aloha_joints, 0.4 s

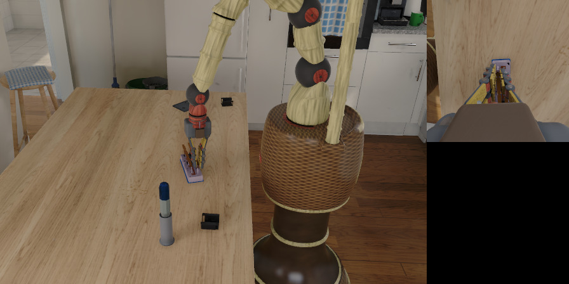R joints -18 16 34 111 -1 19 -87, 447 135 81, 0 -1 -100, 96 28 0, 10. Torso joints 238. Base. Camera 330 1503 944, 4 -87 -49, -100 -5 1
[-0.316, 0.271, 0.597, 1.937, -0.018, 0.329, -1.524, 0.07, 0.238, 0.000, 0.000, 0.000]

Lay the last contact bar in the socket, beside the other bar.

[-0.318, 0.292, 0.611, 1.927, -0.033, 0.301, -1.506, 0.00, 0.238, 0.000, 0.000, 0.000]
